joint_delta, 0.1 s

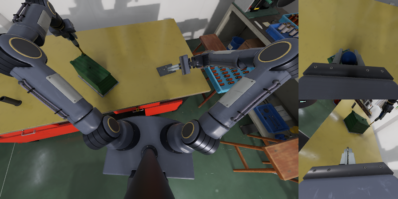R joints 21 39 11 96 41 64 4, 481 -110 940, -2 90 -44, 65 34 68, 2. L joints 29 36 13 53 -30 57 8, 625 531 1035, 44 21 -87, 42 -91 -1, 35. Torso joints 480. Base. Camera 30 2 1470, 39 2 -92, 5 -100 0

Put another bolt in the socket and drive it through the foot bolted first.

R515500486521566548645498 L502505499504500495500465 B500500500
